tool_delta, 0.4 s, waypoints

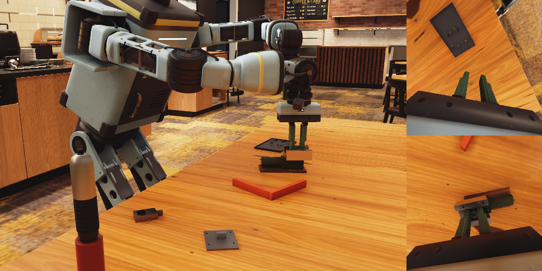R 262 299 1091, 0 100 0, -100 0 3, 17. L 308 216 1463, 0 100 -1, -23 1 97, 25. Base. Camera 369, 0 24 97, 100 1 0

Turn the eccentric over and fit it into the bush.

R500501504500500500515 L500500500500500500500 B500500500
